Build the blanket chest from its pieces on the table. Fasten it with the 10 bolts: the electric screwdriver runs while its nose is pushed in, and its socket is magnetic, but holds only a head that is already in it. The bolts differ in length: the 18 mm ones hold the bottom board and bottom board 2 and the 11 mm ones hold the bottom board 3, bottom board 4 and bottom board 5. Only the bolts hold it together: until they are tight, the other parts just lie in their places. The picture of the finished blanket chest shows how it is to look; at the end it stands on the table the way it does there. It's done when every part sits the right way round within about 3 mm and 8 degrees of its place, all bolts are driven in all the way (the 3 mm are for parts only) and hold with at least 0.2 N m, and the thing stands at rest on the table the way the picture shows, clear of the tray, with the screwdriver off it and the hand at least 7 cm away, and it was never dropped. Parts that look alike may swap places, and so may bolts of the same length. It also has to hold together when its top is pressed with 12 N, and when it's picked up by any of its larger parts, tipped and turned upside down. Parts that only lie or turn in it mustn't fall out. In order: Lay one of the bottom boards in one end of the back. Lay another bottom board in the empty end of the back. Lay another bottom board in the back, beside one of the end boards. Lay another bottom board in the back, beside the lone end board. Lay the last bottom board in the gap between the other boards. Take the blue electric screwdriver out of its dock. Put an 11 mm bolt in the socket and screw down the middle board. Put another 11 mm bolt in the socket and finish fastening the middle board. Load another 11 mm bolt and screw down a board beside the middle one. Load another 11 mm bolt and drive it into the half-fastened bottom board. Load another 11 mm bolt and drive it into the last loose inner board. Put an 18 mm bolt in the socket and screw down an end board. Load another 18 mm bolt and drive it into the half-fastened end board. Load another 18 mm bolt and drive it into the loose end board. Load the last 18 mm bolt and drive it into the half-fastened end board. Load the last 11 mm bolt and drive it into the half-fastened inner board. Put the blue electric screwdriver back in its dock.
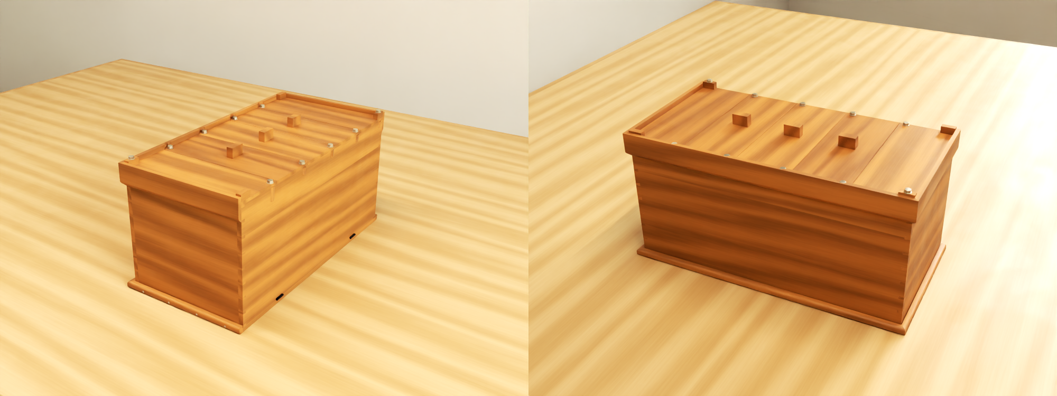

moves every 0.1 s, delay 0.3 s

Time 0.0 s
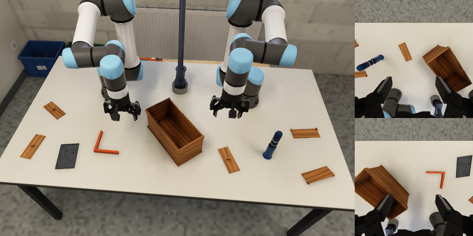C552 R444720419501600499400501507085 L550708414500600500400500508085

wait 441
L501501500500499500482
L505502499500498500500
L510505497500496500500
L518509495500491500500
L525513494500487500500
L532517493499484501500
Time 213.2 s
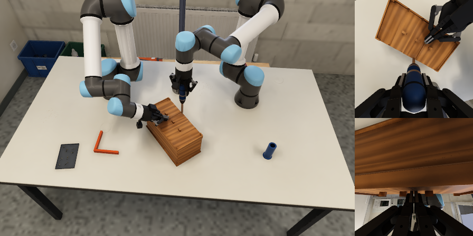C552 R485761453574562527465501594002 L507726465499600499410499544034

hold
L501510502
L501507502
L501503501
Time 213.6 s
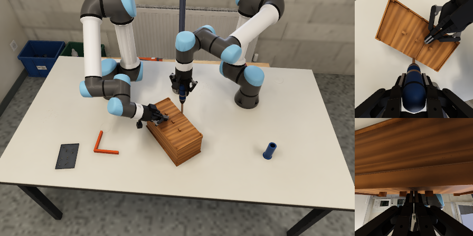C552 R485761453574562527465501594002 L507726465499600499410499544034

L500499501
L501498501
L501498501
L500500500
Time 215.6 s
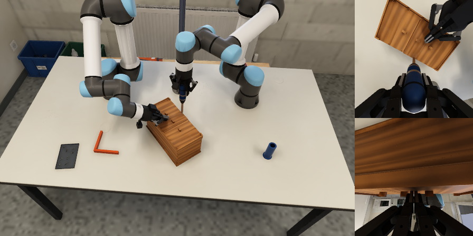C552 R485761453574562527465501594002 L507726465499600500410499544034

hold
hold
hold
hold
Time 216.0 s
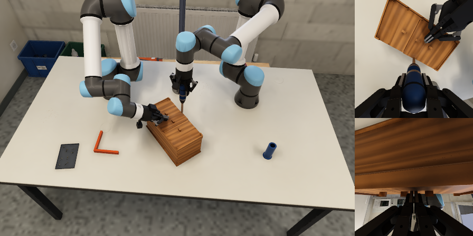C552 R485761453574562527465501594002 L507726465499600500410499544034

hold
L500501500500500500500
L500498500
hold
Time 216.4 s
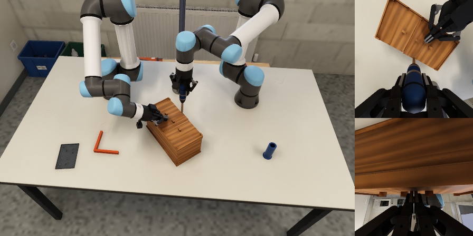C552 R485761453574562527465501594002 L507726465499600500410499544034

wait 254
L500501500
hold
L500500500
hold
L500500500
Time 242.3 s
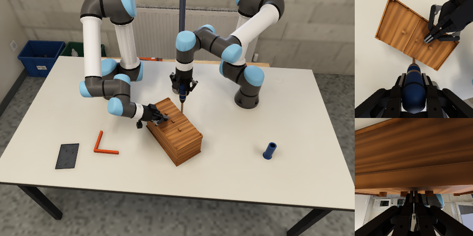C552 R485761453574562527465501594002 L507725465498600500410499544034

L500499500
L500499501
hold
hold
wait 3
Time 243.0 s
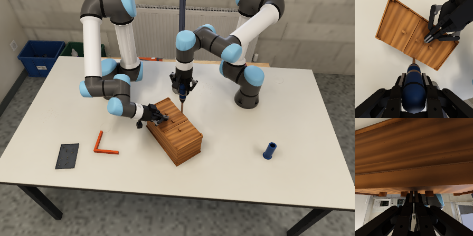C552 R485761453574562527465501594002 L507725466499600500410499544034

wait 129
L500501499
L499500499
L499499498
hold
hold
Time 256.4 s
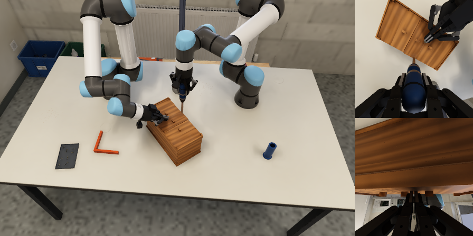C552 R485761453574562527465501594002 L507725465499600500410499544034

L500498500
hold
hold
hold
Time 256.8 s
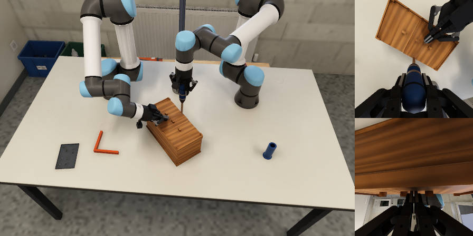C552 R485761453574562527465501594002 L507725465499600500410499544034

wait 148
L500499499
hold
hold
hold
L500500500
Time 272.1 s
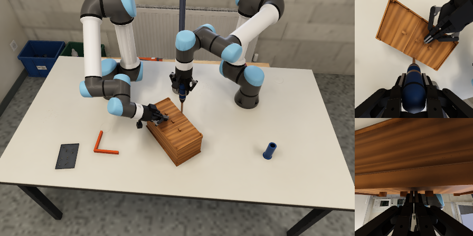C552 R485761453574562527465501594002 L507724465499600500410499544034

hold
L499500500
hold
hold
L500500500
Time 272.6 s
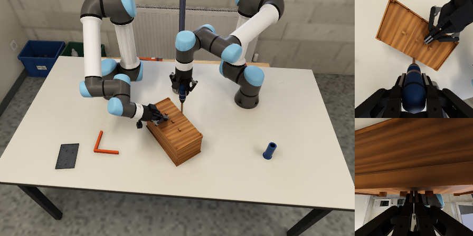C552 R485761453574562527465501594002 L507725465499600500410499544034

hold
L500500500
hold
hold
hold
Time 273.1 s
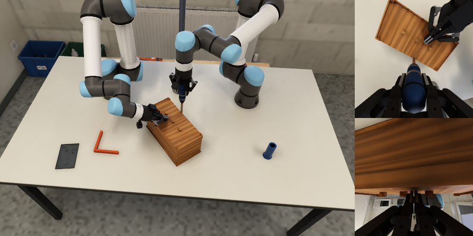C552 R485761453574562527465501594002 L506725465499600500410499544034

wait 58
L501500500
hold
L501500500
L501501499
L500502500
L500503500
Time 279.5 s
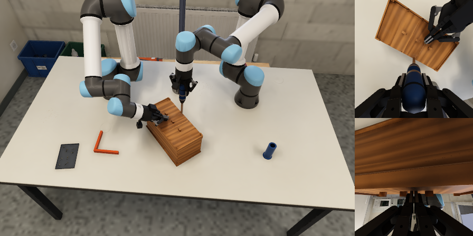C552 R485761453574562527465501594002 L507725465498600500410498544034

L500504500
L500505500
hold
hold
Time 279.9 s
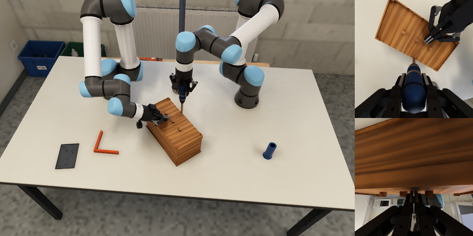C552 R485761453574562527465501594002 L507726465498600500410498544034

hold
L501504500
hold
hold
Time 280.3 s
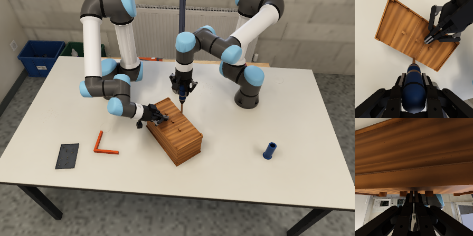C552 R485761453574562527465501594002 L507726465498600500410498544034

hold
L500504500
hold
L500504500
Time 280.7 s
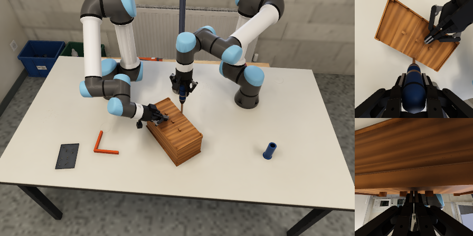C552 R485761453574562527465501594002 L507726465498600500410498544034

R500500500
hold
L500504500
hold
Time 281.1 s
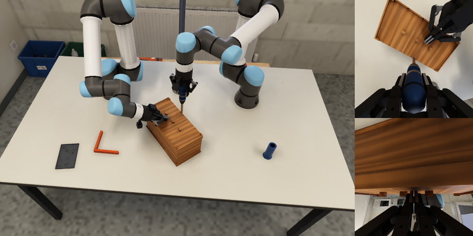C552 R485761453574562527465501594002 L507726465498600500410498544034

L500504500
hold
L500504500
hold
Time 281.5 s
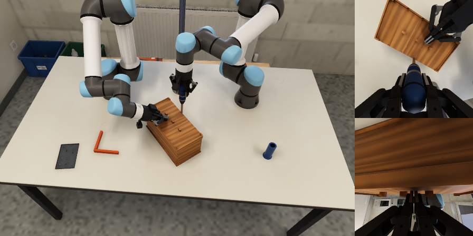C552 R485761453574562527465501594002 L507727465498600500410498544034

L500504499
hold
hold
hold
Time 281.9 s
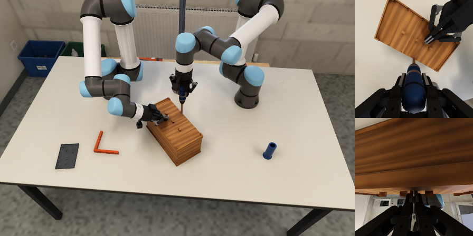C552 R485761453574562527465501594002 L507727465498600500410498544034

hold
L500503500
hold
hold
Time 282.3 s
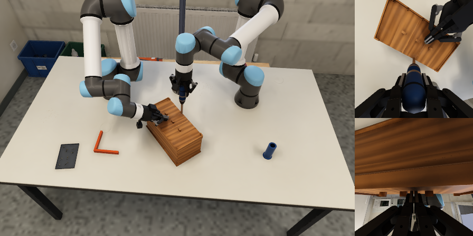C552 R485761453574562527465501594002 L507727464498600501410498544034

hold
hold
hold
hold
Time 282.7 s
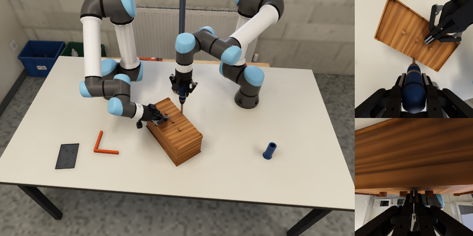C552 R485761453574562527465501594002 L507727465498600501410498544034

hold
hold
hold
hold
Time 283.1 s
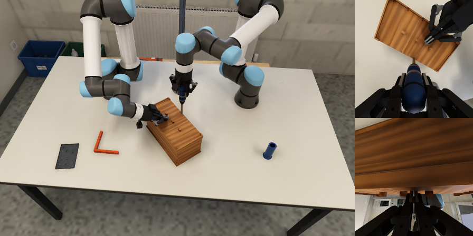C552 R485761453574562527465501594002 L507727465498600501410498544034

hold
hold
hold
hold
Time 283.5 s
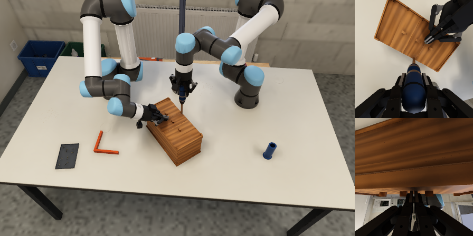C552 R485761453574562527465501594002 L507727465498600501410498544034

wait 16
L500503500
L500504500
hold
L501504500
L500505500
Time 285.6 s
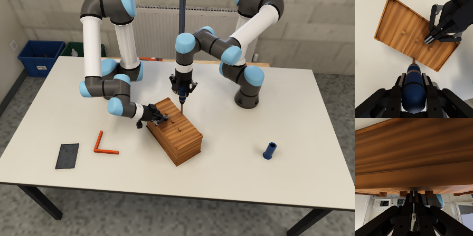C552 R485761453574562527465501594002 L507727465498600500410498544034

L500505500
L500505500
hold
L500505500
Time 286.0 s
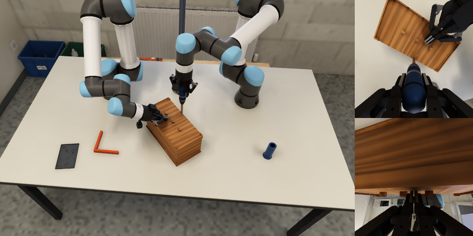C552 R485761453574562527465501594002 L507727465498600500410498544034

hold
L500506500
hold
L500507500
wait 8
L501504500
L501502500
L501499501
L501499501
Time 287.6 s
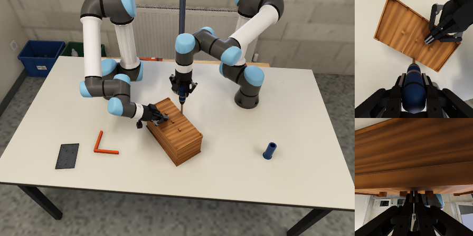C552 R485761453574562527465501594002 L507727465498600500410498544034

hold
L500502500
L500503500
L500505500
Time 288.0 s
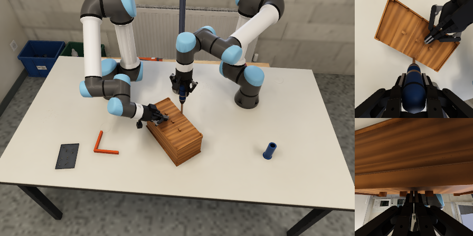C552 R485761453574562527465501594002 L507726465498600500410498544034

L500506500
L499506500
L500505500
hold
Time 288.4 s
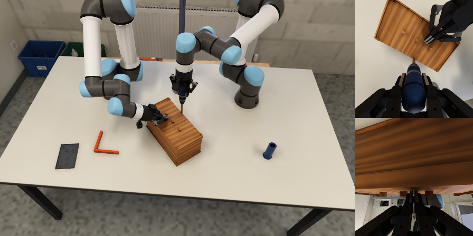C552 R485761453574562527465501594002 L507727465498600500410498544034

L500506500
L500507500
hold
hold
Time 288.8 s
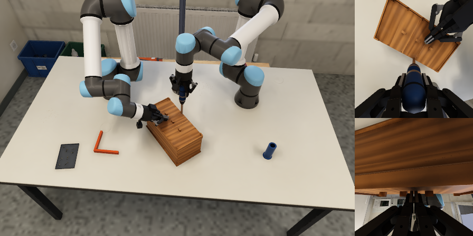C552 R485761453574562527465501594002 L507727465498600500410499544034

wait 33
R500501500
hold
hold
hold
hold
hold
hold
hold
hold
hold
hold
hold
hold
hold
L500504500
L500499500
L498488499
L495477497
R500498500 L484472491500502500500
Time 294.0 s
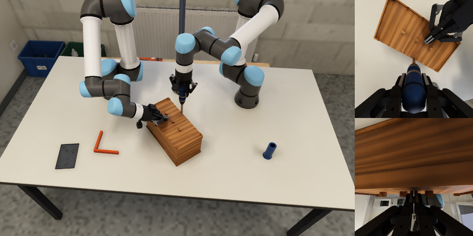C552 R485761453574562527465501594002 L507727465499600500410499544034

R500495500 L470474484500503500500
R497488498 L462479478500503499500
R492482494501500499500 L460480475500504500500
R484484488501500498500 L461481475500504501500
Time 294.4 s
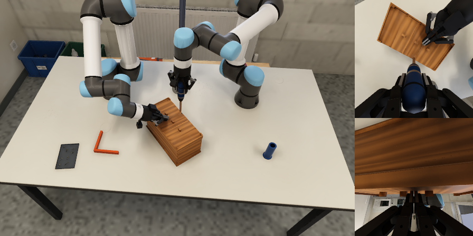C552 R485760453574562527465501594002 L502718462499600500411499546034

R477491483501500497500 L461482475499504501500
R473494481502500496500 L460483474499504500500
R473495480502499496500 L460485474500504500500
R473496481501499497500 L463487477500503500500
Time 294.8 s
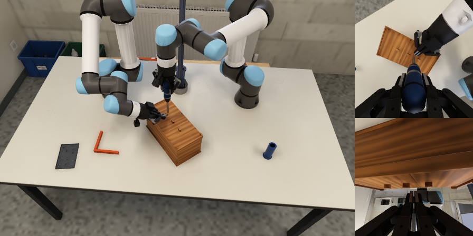C552 R480754450575560527465502594002 L485709451499600500414499550034

R474497482501500497500 L469490481500503500500
R475496483502500497500 L477492485499502501500
R477496484502499497500 L486495490
R482497488501499497500 L492496495
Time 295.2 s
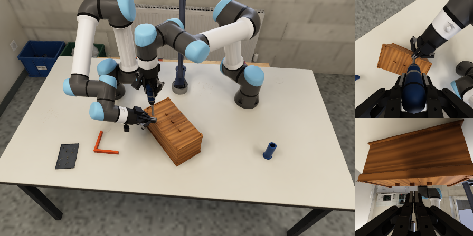C552 R468752441578556528465502594002 L468703441500600499417500555034

R489498493501500498500 L497499498500501500500
R495499496 L500499500
R498499498 L501499500500500500500
hold
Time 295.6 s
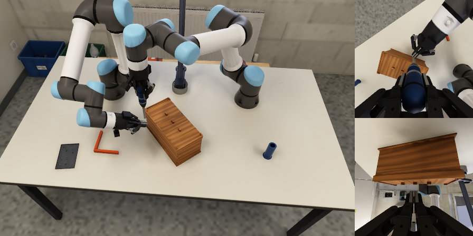C552 R459751436580552529465502594002 L463701437499600499417500556034

hold
hold
hold
hold
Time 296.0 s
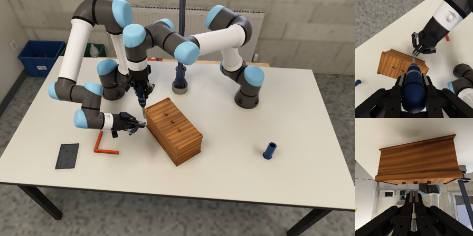C552 R459751435580552529465501594002 L463701437499600499418500557034

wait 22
L500500500500501500500
L500504500500505500500
L500507499500507500500
L500507499500508500500
L500507499500508500500
L500507499500507500500
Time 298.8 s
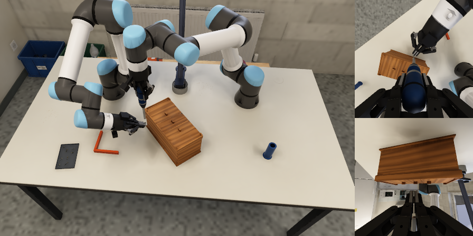C552 R459751435580552529465501594002 L463703437499600499421500562034

L500506499500506500500
L500505499500506500500
L500505499500506500500
L500504500500504500500
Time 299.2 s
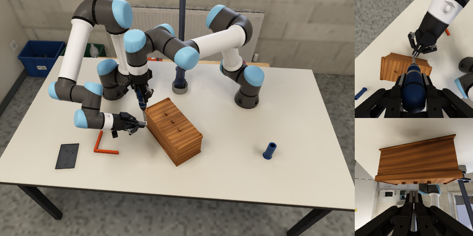C552 R459751435580552529465501594002 L463706436499600499428500570034

L500502500500503500500
L500501500
L500501500
L499501501
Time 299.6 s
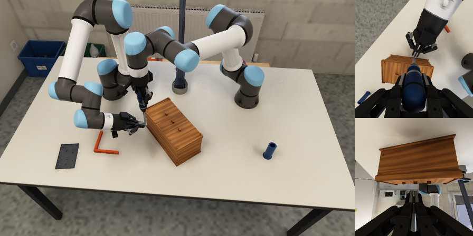C552 R459751435580552529465501594002 L463708436499600499433500575034

hold
L500500500
L501500500
L501500500
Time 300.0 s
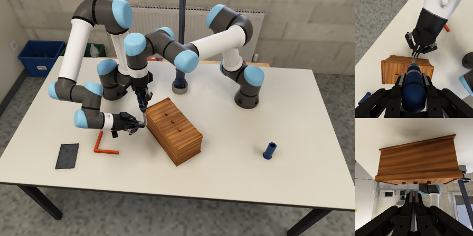C552 R459751435580552529465501594002 L463709436499600499434500575034

hold
hold
hold
hold
hold
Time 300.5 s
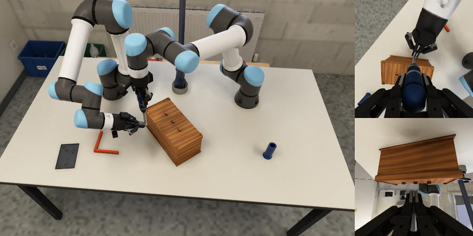C552 R459751435580552529465501594002 L463709436499600499434500575034

hold
L500499500500498499500
L500500501500495499500
L500500501500494500500
R499500500 L500499500500494500500
L499499499501498500500
L500499499501505499500
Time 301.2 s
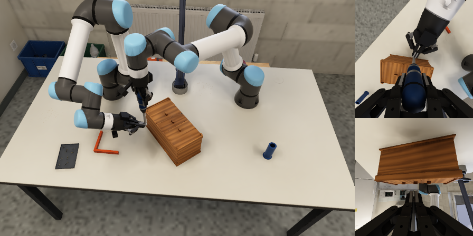C552 R459751435580552529465501594002 L463710436499600499429500571034

L500499500500509500500
L500499501500510500500
L500499500500509500500
L500499500500508500500
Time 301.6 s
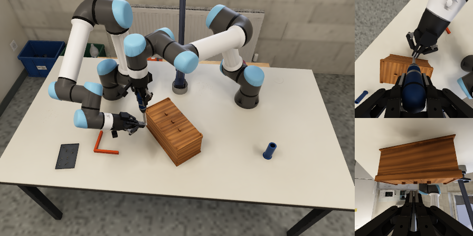C552 R459751435580552529465501594002 L462710436499600499433500574034

hold
L500499500500499500500
L500499500500497500500
L500499500500497500500
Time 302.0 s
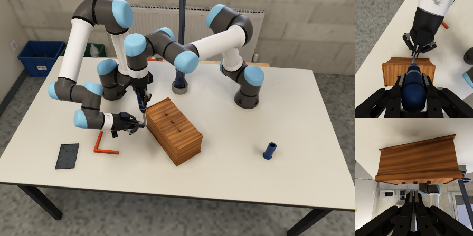C552 R458751435581552529465501594002 L462710436499600499441500581034

L500499500500498500500
hold
hold
hold
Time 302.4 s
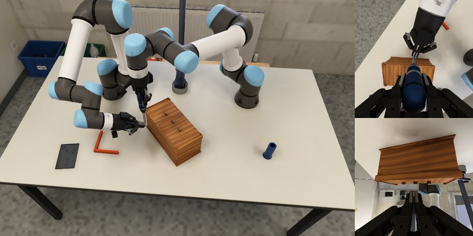C552 R458750435580552529465501594002 L462710436499600499438500578034

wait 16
L501498500
hold
L500497501
hold
hold
hold
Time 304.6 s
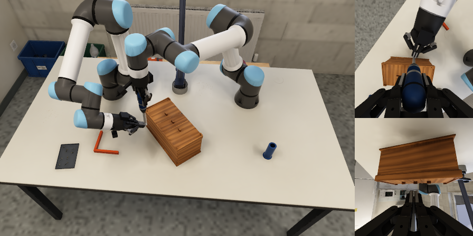C552 R459750435581552529465501594002 L463710436498600499438500578034

hold
hold
hold
hold
hold
